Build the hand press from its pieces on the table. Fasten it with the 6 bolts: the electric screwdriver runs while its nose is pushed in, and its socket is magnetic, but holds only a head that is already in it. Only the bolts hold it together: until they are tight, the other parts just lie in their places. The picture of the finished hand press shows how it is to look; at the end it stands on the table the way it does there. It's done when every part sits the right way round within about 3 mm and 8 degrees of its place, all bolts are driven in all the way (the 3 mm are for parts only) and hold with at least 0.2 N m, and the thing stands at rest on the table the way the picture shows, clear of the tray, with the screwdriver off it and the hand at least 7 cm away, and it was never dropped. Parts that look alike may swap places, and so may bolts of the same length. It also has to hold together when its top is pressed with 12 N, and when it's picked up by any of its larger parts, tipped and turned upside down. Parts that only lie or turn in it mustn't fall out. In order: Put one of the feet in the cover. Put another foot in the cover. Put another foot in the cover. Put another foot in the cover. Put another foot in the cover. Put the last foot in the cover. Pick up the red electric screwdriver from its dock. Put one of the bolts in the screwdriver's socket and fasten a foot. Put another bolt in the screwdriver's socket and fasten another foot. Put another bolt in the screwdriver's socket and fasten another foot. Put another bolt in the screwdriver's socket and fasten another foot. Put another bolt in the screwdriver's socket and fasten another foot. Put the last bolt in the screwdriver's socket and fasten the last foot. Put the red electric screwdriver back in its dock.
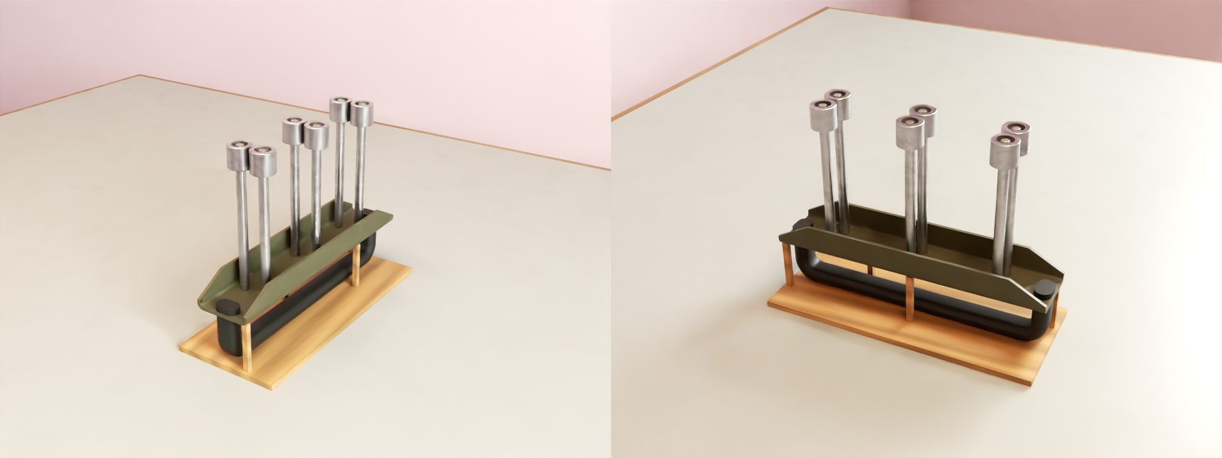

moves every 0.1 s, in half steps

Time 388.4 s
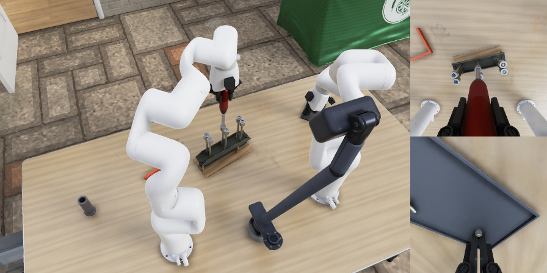C553 R626812519474596496514500401003e624684444 L517723462501600499594500534034e474677367

L500516500
hold
hold
L498516500
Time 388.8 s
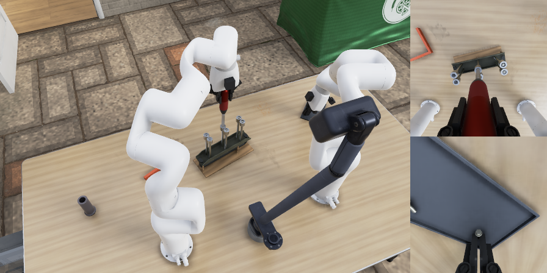C553 R626812519474596496514500401003e624684444 L517724462501600499594500534034e474677367

hold
L500516500
L500516500
hold
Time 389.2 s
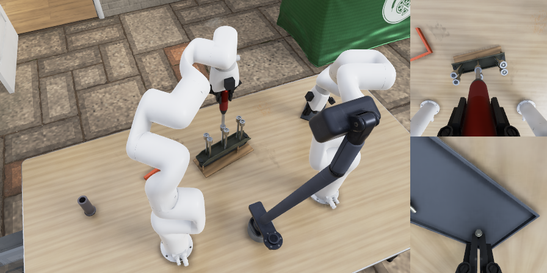C553 R626812519474596496514500401003e624684444 L517724462501600499594500534034e474677367

L500516500
hold
L500516500
hold
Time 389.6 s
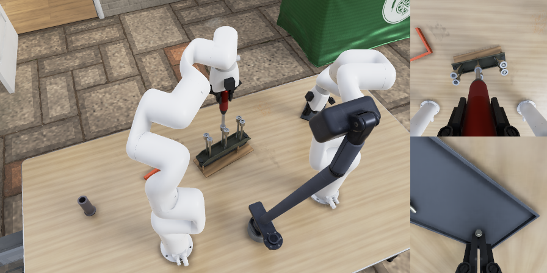C553 R626812519474596496514500401003e624684444 L517724462501600499594500534034e474677367

L500516500
hold
L500516500
hold
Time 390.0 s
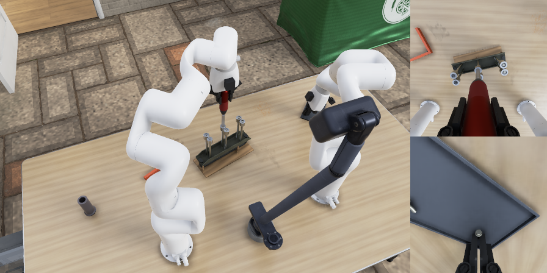C553 R626812519474596496514500401003e624684444 L517724462501600499594500534034e474677366

L498516500
hold
L500516500
L500516500
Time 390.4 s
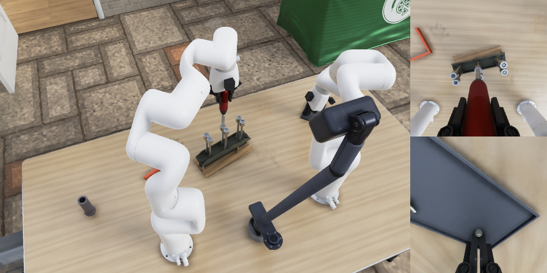C553 R626812519474596496514500401003e624684444 L517725462501600499594499534034e474677366

L500516500
hold
L500516500
L500516500
